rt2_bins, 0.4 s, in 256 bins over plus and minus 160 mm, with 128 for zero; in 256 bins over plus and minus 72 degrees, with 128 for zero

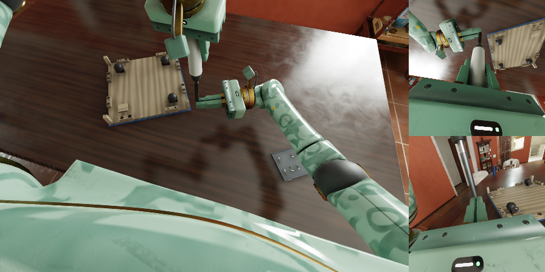R 434 121 897, -42 91 -1, 91 42 0, 3. L 435 128 1069, 31 0 -95, 0 100 0, 30. Base. Camera 137 18 1322, 42 13 -90, 29 -96 0

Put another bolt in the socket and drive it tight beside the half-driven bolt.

0 128 128 128 128 128 128 242 128 127 120 128 128 128 255 128 128 128
